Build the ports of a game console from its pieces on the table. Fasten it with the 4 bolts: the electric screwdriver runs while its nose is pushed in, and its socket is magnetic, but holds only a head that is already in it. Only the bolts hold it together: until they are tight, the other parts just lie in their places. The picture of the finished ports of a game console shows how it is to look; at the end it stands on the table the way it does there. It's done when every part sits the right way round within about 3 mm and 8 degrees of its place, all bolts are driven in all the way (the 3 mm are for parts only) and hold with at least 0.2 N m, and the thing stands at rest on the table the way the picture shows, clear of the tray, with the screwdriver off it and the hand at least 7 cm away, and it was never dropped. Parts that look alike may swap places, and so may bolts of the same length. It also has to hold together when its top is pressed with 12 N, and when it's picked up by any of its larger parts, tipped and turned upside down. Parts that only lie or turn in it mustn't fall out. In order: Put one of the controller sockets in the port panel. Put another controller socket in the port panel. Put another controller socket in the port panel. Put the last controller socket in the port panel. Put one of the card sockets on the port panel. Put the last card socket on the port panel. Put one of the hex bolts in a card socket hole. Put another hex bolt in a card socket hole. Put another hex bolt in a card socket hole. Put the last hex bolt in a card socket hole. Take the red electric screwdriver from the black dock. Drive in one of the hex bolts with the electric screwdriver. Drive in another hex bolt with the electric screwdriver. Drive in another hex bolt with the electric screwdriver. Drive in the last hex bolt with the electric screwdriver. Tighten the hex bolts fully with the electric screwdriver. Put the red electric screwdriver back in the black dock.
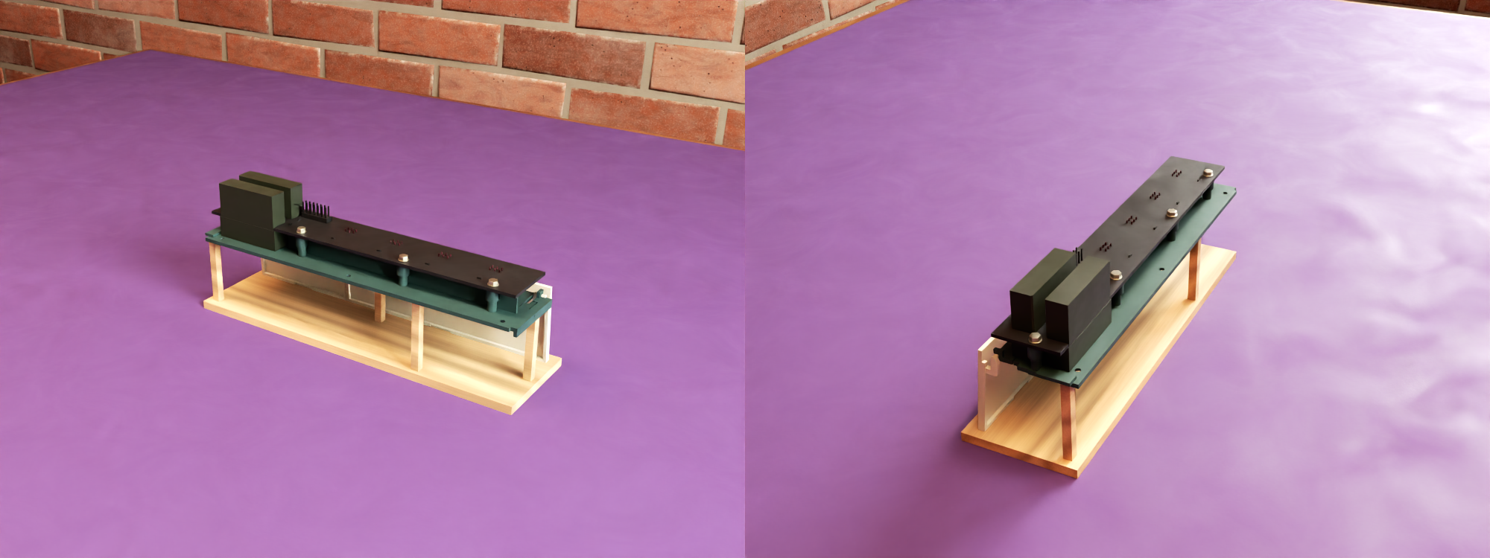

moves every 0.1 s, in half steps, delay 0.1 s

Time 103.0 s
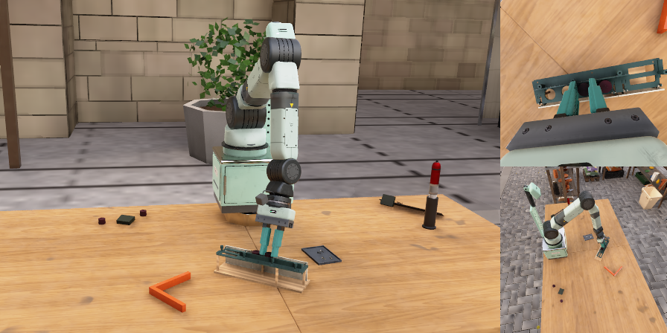C515 R518653593484592463409501541022e523523643

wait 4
R500502500
hold
hold
R500504500
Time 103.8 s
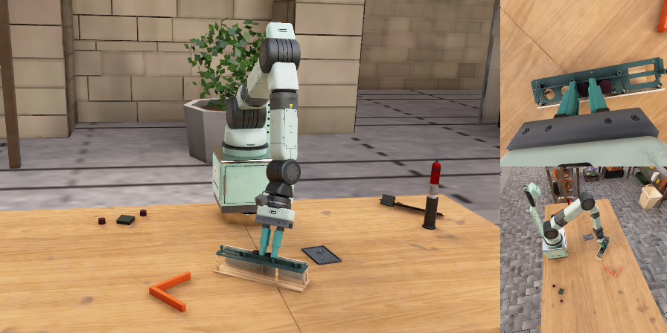C515 R518653593484592463409501541022e523523643

hold
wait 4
R500502500500500500514
R500502500500500500506
hold
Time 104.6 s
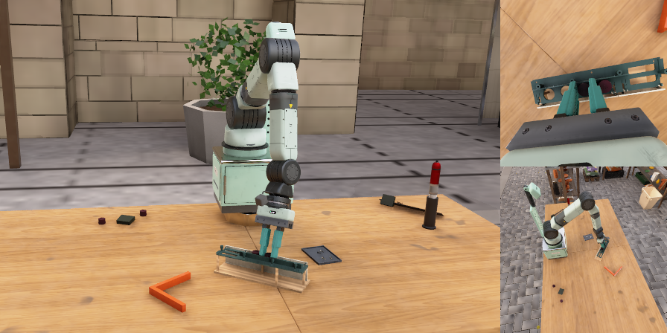C515 R518653593484592463409501541024e522523643

R498504502502500502495
R498502502502500502495
hold
hold
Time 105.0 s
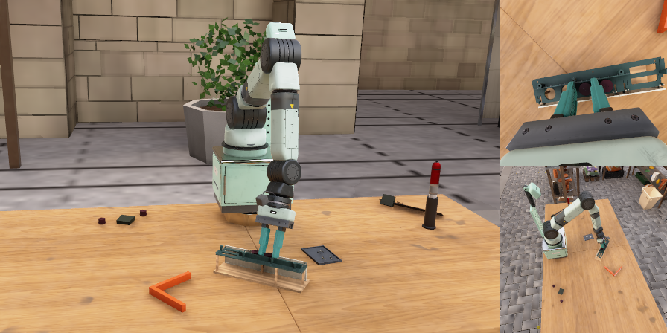C515 R518653593484592463409500541029e524523643

R498500500
R498494500
R498484500
R502476500
